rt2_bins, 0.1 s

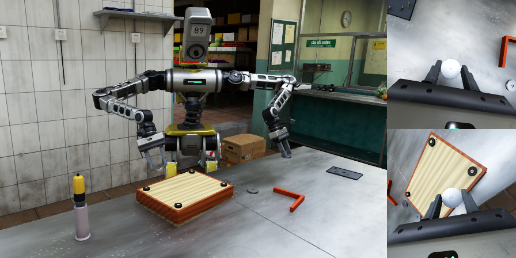R 528 -192 136, 42 28 -86, 0 -95 -31, 47. L 346 430 112, 36 35 -87, 69 -73 -1, 47. Base. Camera 1701 -193 587, -96 12 -25, 11 99 2

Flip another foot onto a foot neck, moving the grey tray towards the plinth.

0 131 114 120 112 122 136 169 139 114 133 127 127 105 169 128 128 128
